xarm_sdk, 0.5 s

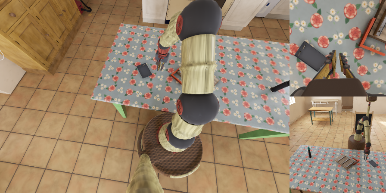R 569 -145 845, 6 -5 -100, -68 -73 -1, 11. Base. Camera 33 171 1623, 38 -13 -91, -31 -95 0
arm.set_servo_cartesian([569.3, -145.3, 844.9, -179.7, -4.5, -42.8])
arm.set_gripper_position(71)
base.move(0.0, 0.0, 0.0)

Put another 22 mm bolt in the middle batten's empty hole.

arm.set_servo_cartesian([654.0, -52.7, 838.0, -179.6, -1.8, -66.0])
base.move(0.1, 0.1, 0.0)
